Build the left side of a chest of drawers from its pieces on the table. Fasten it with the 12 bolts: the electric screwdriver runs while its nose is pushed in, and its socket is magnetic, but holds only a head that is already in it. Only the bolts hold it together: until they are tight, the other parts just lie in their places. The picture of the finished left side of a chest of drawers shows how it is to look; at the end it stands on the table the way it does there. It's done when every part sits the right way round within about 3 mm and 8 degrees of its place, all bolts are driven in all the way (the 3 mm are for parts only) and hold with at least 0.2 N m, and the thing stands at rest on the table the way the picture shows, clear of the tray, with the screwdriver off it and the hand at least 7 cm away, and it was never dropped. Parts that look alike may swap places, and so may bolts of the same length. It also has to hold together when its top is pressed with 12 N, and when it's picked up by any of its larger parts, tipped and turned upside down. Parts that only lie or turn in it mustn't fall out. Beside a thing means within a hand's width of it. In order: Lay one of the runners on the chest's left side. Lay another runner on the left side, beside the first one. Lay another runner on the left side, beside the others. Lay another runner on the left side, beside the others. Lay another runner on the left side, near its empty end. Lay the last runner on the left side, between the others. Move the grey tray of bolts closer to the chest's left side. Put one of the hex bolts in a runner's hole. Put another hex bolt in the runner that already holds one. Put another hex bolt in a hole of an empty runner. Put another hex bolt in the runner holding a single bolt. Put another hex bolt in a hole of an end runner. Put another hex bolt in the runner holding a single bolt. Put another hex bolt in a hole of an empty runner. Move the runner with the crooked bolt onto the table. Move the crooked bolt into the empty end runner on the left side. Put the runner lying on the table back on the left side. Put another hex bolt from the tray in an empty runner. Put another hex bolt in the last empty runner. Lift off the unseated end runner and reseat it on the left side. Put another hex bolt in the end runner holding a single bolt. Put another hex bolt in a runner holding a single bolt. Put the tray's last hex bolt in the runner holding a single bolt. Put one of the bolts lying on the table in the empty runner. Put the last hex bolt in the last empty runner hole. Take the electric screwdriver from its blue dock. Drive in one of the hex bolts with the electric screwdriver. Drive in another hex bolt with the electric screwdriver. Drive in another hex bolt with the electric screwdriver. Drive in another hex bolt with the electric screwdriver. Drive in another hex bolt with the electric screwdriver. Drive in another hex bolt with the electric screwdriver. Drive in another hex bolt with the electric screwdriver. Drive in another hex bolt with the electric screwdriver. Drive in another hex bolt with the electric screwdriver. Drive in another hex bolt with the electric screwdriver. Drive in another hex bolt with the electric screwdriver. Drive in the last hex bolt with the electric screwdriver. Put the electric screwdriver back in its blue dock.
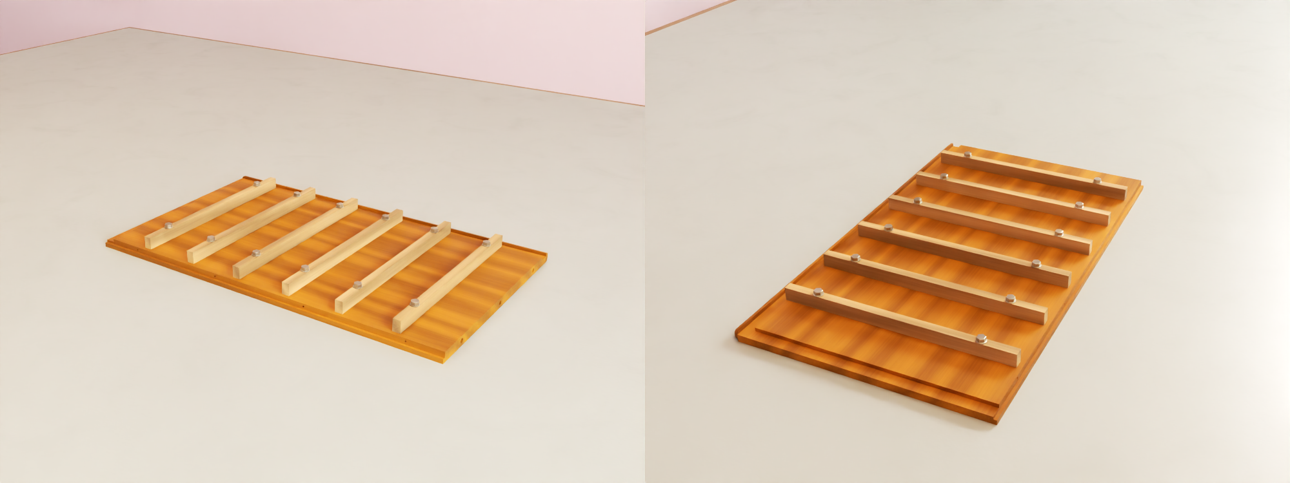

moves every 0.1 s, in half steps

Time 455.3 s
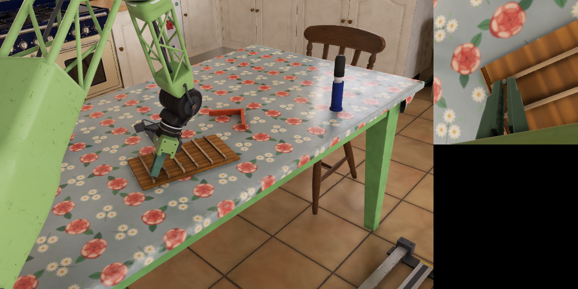C530 R440658477459589480475510596015e453498440

hold
hold
hold
hold
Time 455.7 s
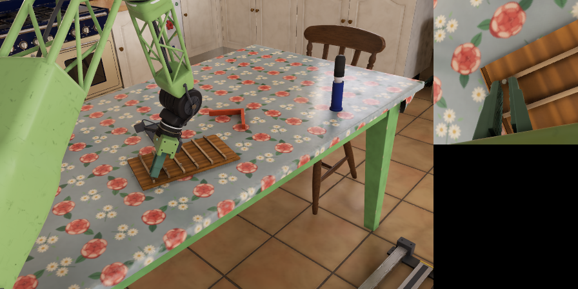C530 R440658477459589480475510596012e453498440

hold
hold
hold
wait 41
R500498500
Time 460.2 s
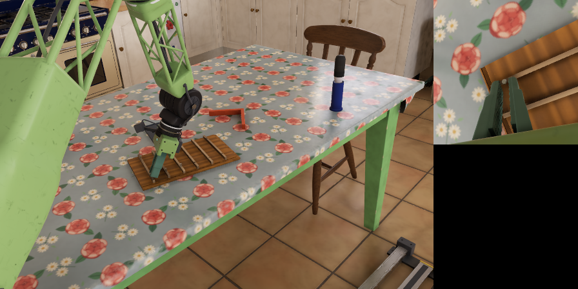C530 R440658477459589480475510596012e453498441

R500492498
R500484500
R499476504502500498500
R496470513503498493500
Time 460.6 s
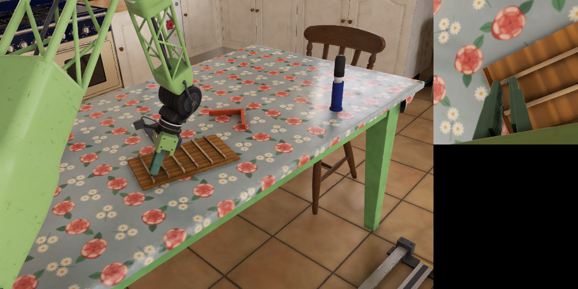C530 R440656477459589480475510596012e452496439

R494470523504498487500
R492478538507498481500
R490488550510496474500
R489496558513494470500
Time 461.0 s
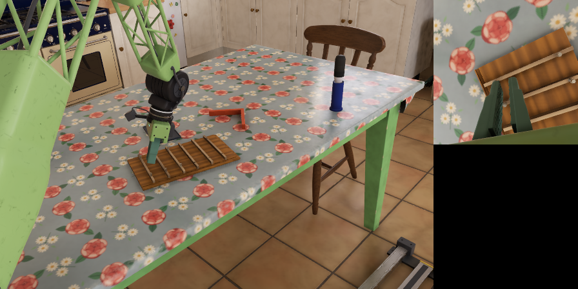C530 R439650483469594483474509596012e444491437

R488504563515494467500
R486506565515496465500
R486504563515496465500
R488504565515496465500
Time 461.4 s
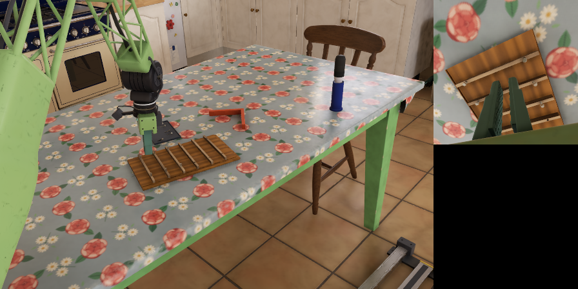C530 R436651498496600493472505596012e431491439

R488502565515494465500
R486504565515494465500
R486502563515496465500
R489502558515496465500
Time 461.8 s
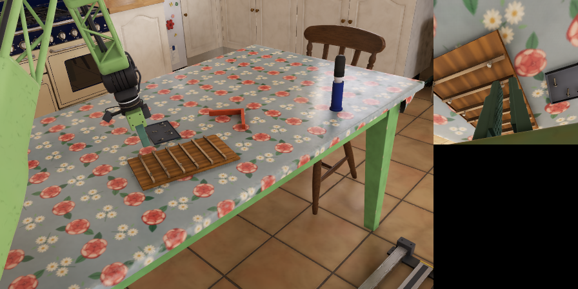C530 R433651511521598504470503595012e418494443

R487504561515494465500
R488506563515494465500
R488506563514496463500
R488504563514496463500
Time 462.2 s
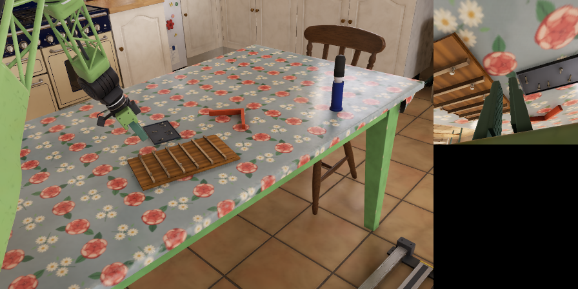C530 R430652525544589514467501594012e407501448

R488504563514494463500
R487504561515494465500
R485500561517494465500
R487498559515496465500
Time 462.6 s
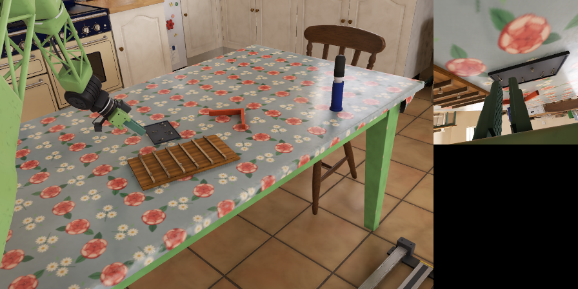C530 R427652538563573525463500593012e396511454

R488498554513496468500
R493500546510496474500
R495498531507496481500
R497498519506498487500
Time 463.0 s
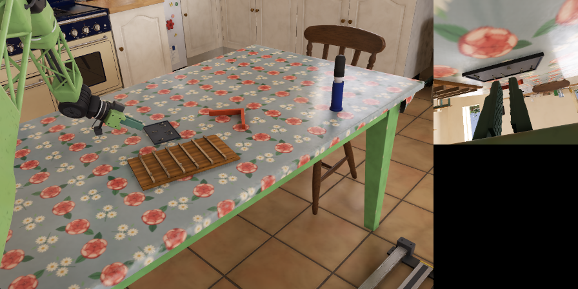C530 R425651547574559532461500592012e390520459

hold
hold
hold
hold
hold
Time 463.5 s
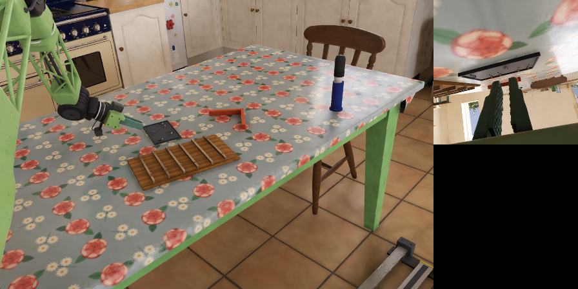C530 R425651548576556533461500592012e389522459

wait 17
R500500502
R505502503
R513508506
R524514510
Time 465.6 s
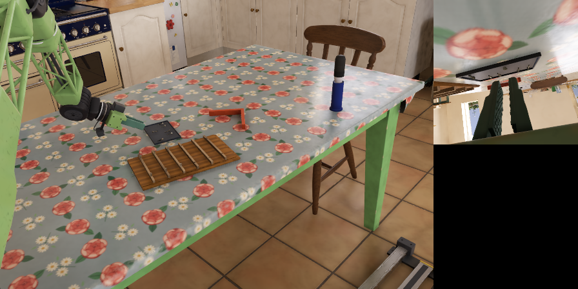C530 R427652549576556533461500592012e390522460

R530518513
R532520513
R528518512
R520514511
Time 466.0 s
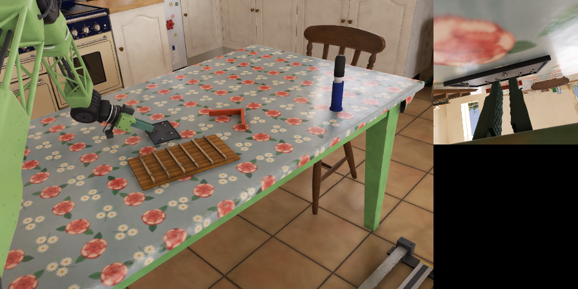C530 R433656552576556533461500592012e394526462

R513510506
R507508503
R502508502
R502506502
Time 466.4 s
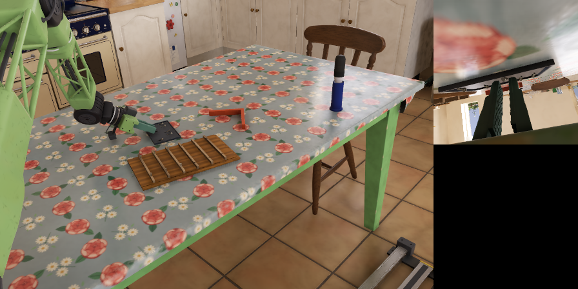C530 R434658553576556533461500592012e395528463

R502506502
hold
R500502502
hold
hold
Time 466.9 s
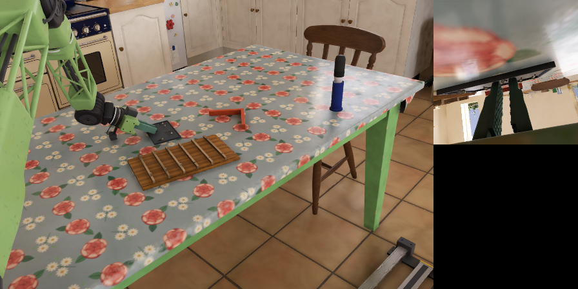C530 R435659553576556533461500592012e395529464

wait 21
R500500500500500500488
hold
hold
hold
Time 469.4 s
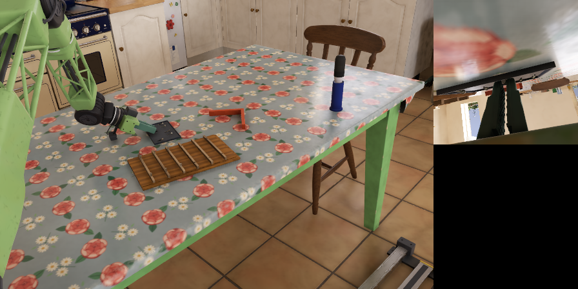C530 R435659553576556533461500592006e395529464

hold
hold
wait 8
R502496500
R502488500
